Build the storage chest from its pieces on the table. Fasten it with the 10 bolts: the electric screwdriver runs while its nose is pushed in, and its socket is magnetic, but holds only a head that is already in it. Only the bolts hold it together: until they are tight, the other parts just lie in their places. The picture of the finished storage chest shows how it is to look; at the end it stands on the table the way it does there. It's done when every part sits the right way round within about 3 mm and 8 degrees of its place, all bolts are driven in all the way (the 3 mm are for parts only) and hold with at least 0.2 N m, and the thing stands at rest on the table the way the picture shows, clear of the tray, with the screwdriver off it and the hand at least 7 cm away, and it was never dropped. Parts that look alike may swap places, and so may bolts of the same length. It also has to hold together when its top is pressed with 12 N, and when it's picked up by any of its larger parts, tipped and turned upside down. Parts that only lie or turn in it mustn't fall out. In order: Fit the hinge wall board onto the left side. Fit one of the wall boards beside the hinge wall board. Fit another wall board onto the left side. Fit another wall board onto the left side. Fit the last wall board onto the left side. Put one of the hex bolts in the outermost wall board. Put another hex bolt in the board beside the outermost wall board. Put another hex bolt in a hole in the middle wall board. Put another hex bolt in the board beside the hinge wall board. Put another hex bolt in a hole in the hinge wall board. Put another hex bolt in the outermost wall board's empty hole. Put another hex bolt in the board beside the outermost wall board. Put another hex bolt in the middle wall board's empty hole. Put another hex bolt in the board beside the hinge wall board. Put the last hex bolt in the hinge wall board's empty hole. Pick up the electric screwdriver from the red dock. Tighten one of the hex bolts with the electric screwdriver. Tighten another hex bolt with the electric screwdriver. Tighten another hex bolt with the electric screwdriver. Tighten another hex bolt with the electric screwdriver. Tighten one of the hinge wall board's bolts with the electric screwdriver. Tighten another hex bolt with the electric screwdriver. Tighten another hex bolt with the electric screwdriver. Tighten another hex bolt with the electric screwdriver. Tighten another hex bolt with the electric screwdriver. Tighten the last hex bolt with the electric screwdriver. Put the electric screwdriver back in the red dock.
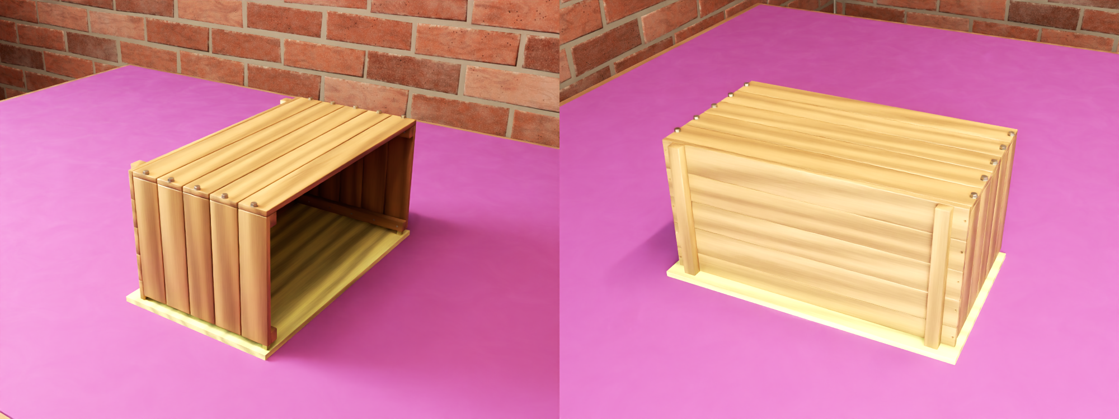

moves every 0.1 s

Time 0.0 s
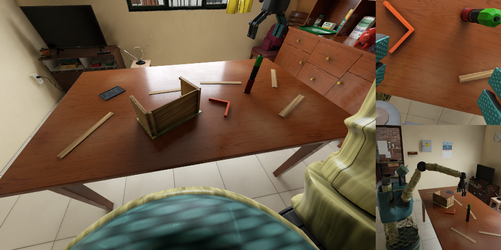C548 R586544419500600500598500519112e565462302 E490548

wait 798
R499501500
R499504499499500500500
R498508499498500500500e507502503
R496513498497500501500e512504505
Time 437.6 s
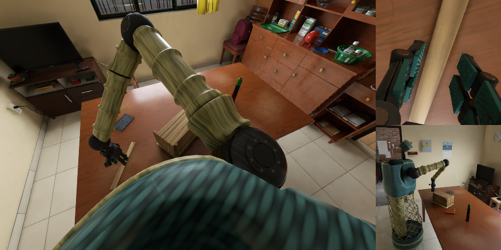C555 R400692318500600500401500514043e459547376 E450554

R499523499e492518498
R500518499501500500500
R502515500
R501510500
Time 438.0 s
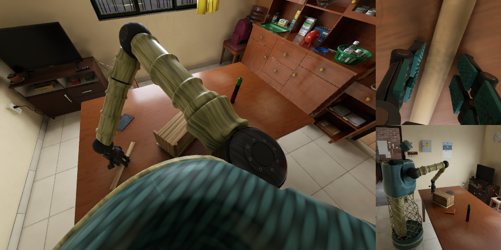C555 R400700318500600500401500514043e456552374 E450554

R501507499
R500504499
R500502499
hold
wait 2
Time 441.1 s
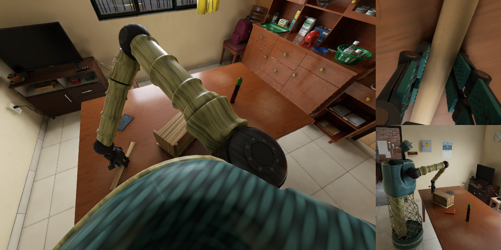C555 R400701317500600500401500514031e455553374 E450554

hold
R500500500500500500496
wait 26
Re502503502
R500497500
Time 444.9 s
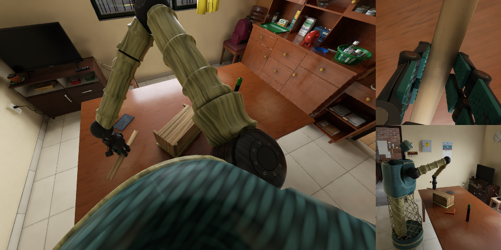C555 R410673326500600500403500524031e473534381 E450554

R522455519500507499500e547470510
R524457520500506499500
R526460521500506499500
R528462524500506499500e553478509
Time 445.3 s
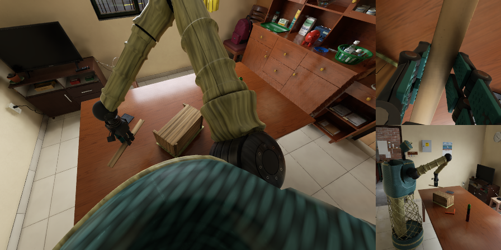C555 R420654335500600500406500533031e494520384 E450554

R530466528500506499500
R533473532500506499500e560490509
R535483532500506500500
R538490533500506499500
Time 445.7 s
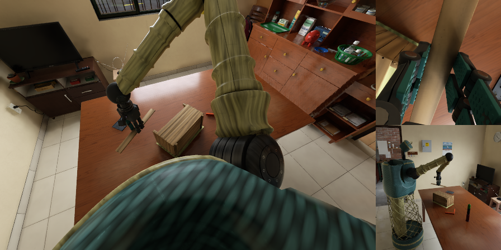C555 R434645348499600500409499541031e520516389 E450554

R539496533500506499500e557506506
R540501534500506499500
R541504534501507499500e556514504
R540508535501507499500
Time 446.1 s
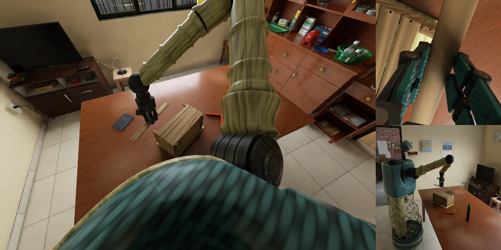C555 R451645363500600500413500550031e545520391 E450554

R539512535500506499500
R538515535500505499500e550523499
R537518532501506499500
R532520527501505499500
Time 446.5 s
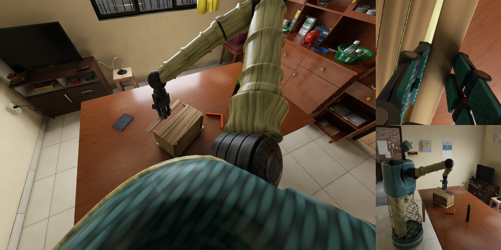C555 R467652377500600499418500557031e566530391 E450554

R524520520501504500500e525519499
R515519513501503499500
R508515509
R504510505
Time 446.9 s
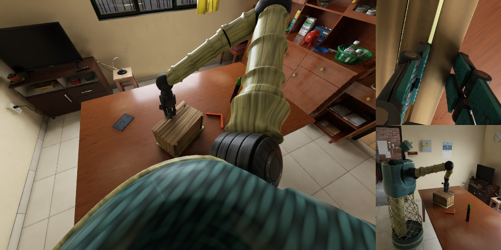C555 R473659383500600500420500560031e573535391 E450554

R502506502
hold
hold
R499500499
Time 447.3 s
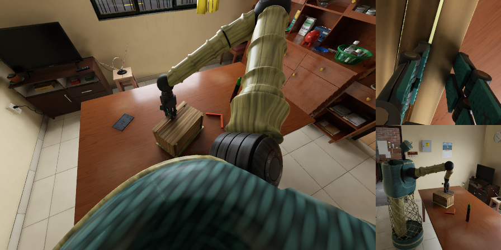C555 R473661383500600500420500560031e573536391 E450554

hold
hold
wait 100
R500499499500501500500
R499500500498501498500
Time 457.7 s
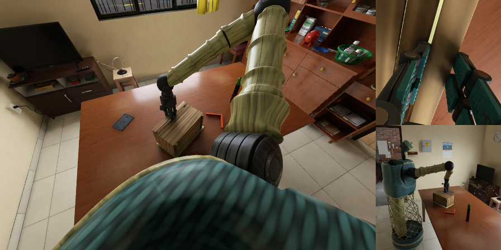C555 R473661383500600500420500560031e573536391 E450554

R499501500496500495500
R498502499494500492500e477495505
R498503499493500490500
R499502499495500493500
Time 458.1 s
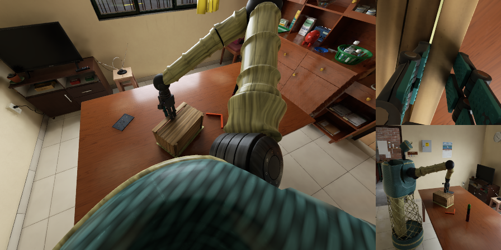C555 R473662383511599492421514560031e564534393 E450554

R500501499497500496500
hold
hold
hold
hold
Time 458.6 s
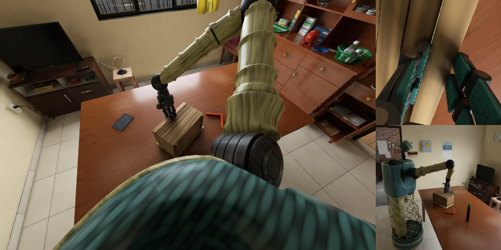C555 R473662383515598489421518559031e561533394 E450554

hold
hold
R500500499
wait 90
R500499499500500500515
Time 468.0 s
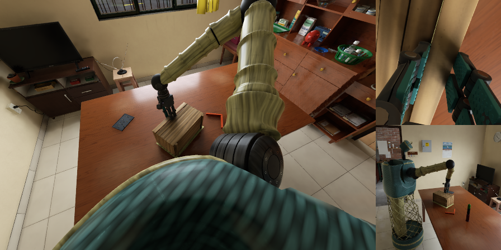C555 R473662383515598489421518559031e561533394 E450554

R500499499500500500512
hold
hold
hold
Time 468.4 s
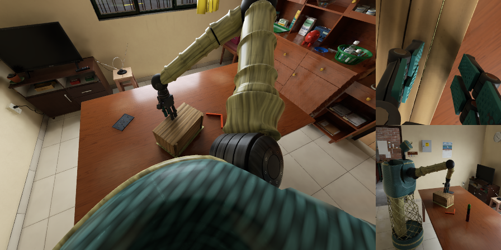C555 R473662383515598489421518559046e561533394 E450554

hold
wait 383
R499500500
R496499500
R492497500499500501500
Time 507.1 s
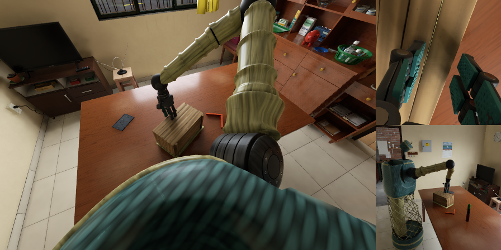C555 R473662383515598489422518559043e560533394 E450554

R483495501497498503500
R474492502496497505469e492504503
R464490505495497506500
R456487507493496507500
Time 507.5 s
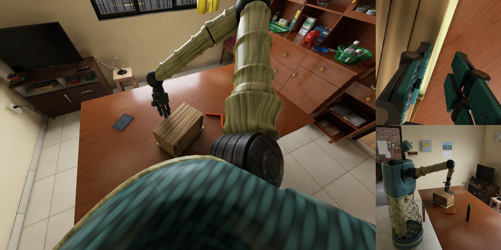C555 R462659384509598484418516555014e555534395 E450554

R450487508492495508500e476507506
R449489508492495508500
R449491507492495508500
R448491506492495508500e471513507
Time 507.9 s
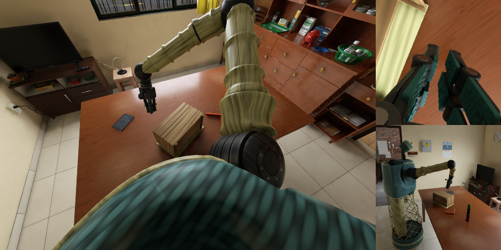C555 R440654388501596473413514547012e543536397 E450554

R448494505492495508500
R448497505492495508500
R448500506492495508500
R449503507492495507500
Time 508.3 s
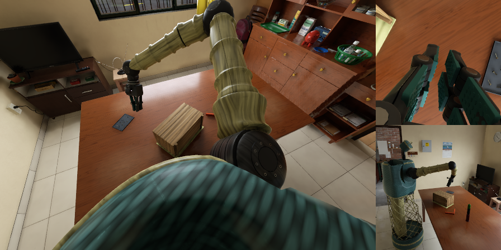C555 R418653390493592461408510539012e527544399 E450554

R450509507492495507500e461530503
R451515506491495507500
R454522507491494506500
R456526507492494506500
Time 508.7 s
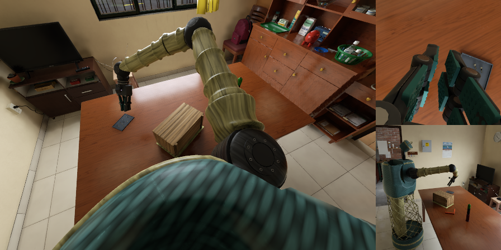C555 R399657392490586450405507531012e509557400 E450554

R458530506492495506500
R460533505492495505500
R463535505493495505500
R465534505493495504500
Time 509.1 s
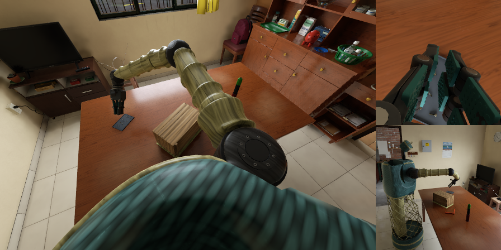C555 R380672395489577437402503520012e488576395 E450554

R471531504494496503500
R476527502496496503500
R485520501497498502500
R492514501498499501500
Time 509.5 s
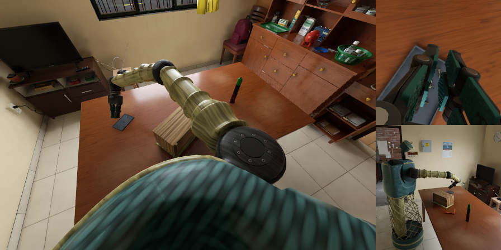C555 R370682397490572431401501515012e472592386 E450554

R497509501500499501500
R498506499
R499502499500500500500
hold
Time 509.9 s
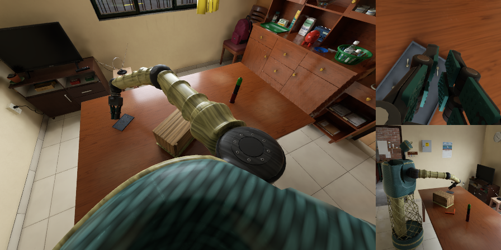C555 R368686397491571430401500514012e470595384 E450554

hold
hold
hold
hold
R500500499
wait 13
R500501500
R500506499
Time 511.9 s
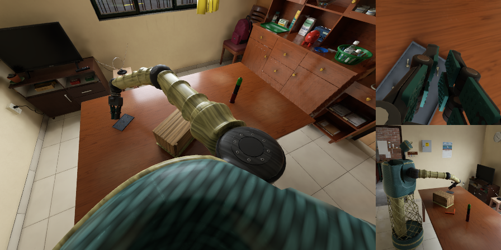C555 R368686397490571430401500514012e470595384 E450554

R500512499
R500516499
R500516500
R500513500
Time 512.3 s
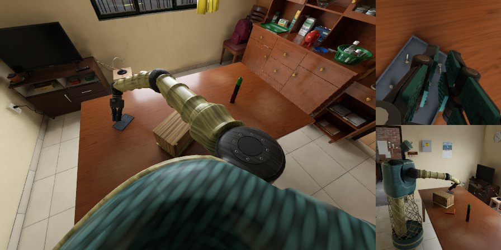C555 R368692397491571430401500513012e468600382 E450554

R499507500
R499503499
R500501500
hold
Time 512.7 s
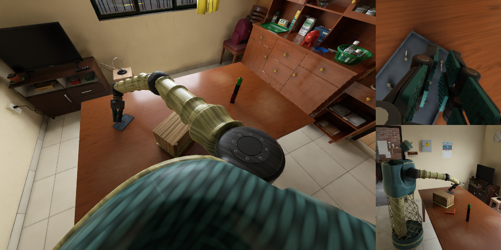C555 R368694397491571430401500514012e467601381 E450554

hold
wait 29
R500500499
R501502498500501500500
R501503497500503500500e509502505
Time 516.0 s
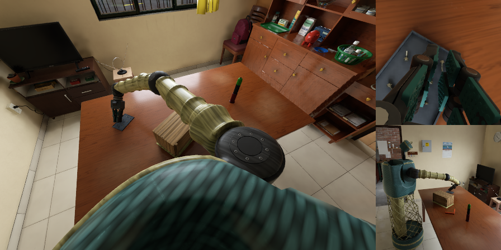C555 R369695397490571430401500515012e467601381 E450554

R501504497500503500500
R501505497500502500500
R500505499
R500504499500501500500
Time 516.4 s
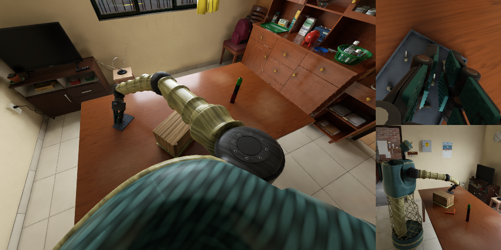C555 R369697396488571430402500517012e469603382 E450554

hold
R501501500
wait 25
R500500499
hold
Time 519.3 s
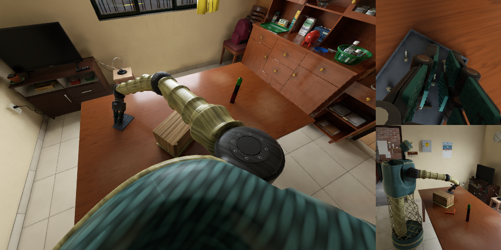C555 R369698396487571430402500518012e470603382 E450554

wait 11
R500500499
R500500498
hold
R500500498
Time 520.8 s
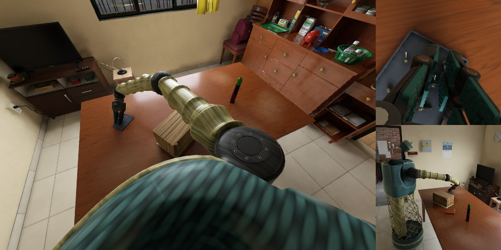C555 R369698395487571430402500518012e470603383 E450554

hold
hold
hold
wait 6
R500500500500500500494
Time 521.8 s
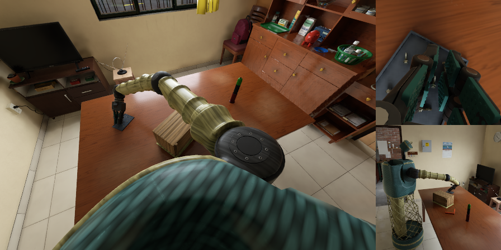C555 R369698395487571430402500518012e470602383 E450554

R500500500500500500494
hold
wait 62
R500499499
R500495498501500500500
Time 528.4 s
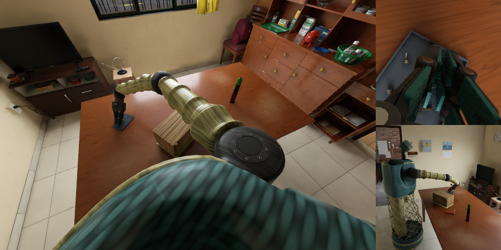C555 R369697395488571430402500518006e470602383 E450554

R502490497503501500500
R507483494506502499500
R513478489508503498500
R518472484512504497500
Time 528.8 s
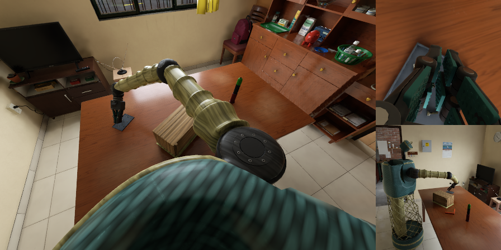C555 R372691392487576437402500521006e478591389 E450554

R523471479515505496500
R527470476516505496500e533437514
R530472475517505495500
R531474475517506494500
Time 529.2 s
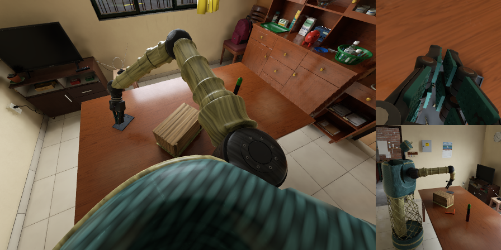C555 R385678381487591461404499530006e492564396 E450554

R530477475517506494500
R530481475517505493500e496437485
R531484475517505492500
R534488474516506492500
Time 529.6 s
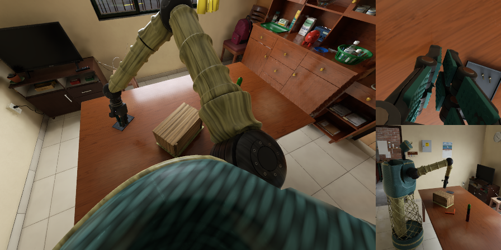C555 R398670371493599485407499538006e491536390 E450554

R536491474516506492500
R536492475517506491500e460441453
R535491475517506490500
R534491475517506490500
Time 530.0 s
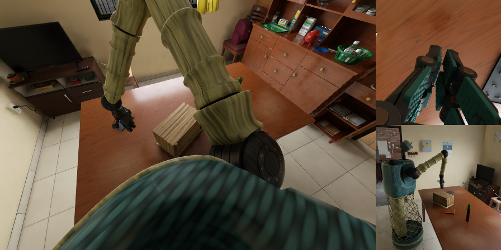C555 R412668361502600506411499545006e477510371 E450554

R534491475516506490500e451462437
R533489475516506489500
R532487476516506489500e458477439
R532487477516505489500
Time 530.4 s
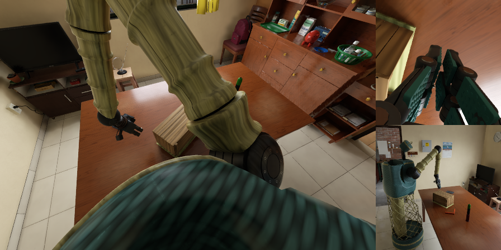C555 R429662350519593531416500554006e458496344 E450554

R531490479515505490500
R528494483513505491500e470499457
R524497488511504492500
R518501493507503494500
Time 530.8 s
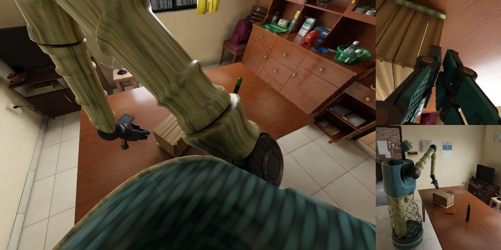C555 R441660343532584545419499559006e446493324 E450554

R512503495504502496500
R506503498502501497500
R503503500
hold
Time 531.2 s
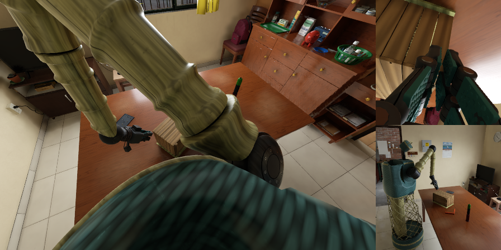C555 R444661343535581546420500560006e442496321 E450554

hold
hold
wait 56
R501500501
R502501503
